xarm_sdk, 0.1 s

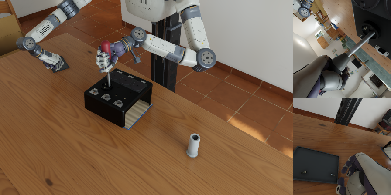R 561 -261 787, -4 -18 -98, -81 58 -7, 4, tips 17 33 107, 18 60 108, 7 43 74, -10 40 66, -21 39 60. L 590 229 1033, 86 50 -6, -48 86 19, 0, tips 36 -62 104, 19 -34 73, 5 -35 73, -9 -28 70, -21 -27 69. Base. Camera 1078 919 1611, -55 -50 -66, -67 74 0
right.set_servo_cartesian([560.5, -261.4, 786.8, -175.9, -9.8, -126.2])
right.set_gripper_position(33)
right.move_thumb(17.0, 33.1, 106.9)
right.move_index(18.0, 60.3, 108.0)
right.move_middle(6.5, 43.4, 74.2)
right.move_ring(-9.9, 40.3, 66.1)
right.move_little(-21.2, 39.0, 59.9)
left.set_servo_cartesian([589.6, 228.6, 1032.9, 108.4, 78.2, 138.1])
left.set_gripper_position(0)
left.move_thumb(36.4, -62.1, 103.5)
left.move_index(19.4, -34.4, 72.7)
left.move_middle(5.2, -34.7, 73.5)
left.move_ring(-8.7, -28.3, 69.6)
left.move_little(-20.6, -27.2, 68.6)
base.move(0.0, 0.0, 0.0)

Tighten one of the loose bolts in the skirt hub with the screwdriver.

right.set_servo_cartesian([560.8, -261.3, 786.7, -175.9, -9.9, -126.2])
right.move_index(17.7, 60.2, 107.9)
right.move_middle(6.5, 43.5, 74.4)
right.move_ring(-9.9, 39.7, 65.8)
right.move_little(-21.1, 39.0, 60.0)
left.set_servo_cartesian([589.5, 228.7, 1028.3, 108.4, 78.0, 138.0])
left.move_thumb(33.5, -73.0, 97.3)
left.move_index(21.1, -43.4, 55.7)
left.move_middle(6.2, -42.7, 50.6)
left.move_ring(-9.9, -42.3, 48.7)
left.move_little(-22.6, -40.5, 47.4)
base.move(0.0, 0.2, 0.0)
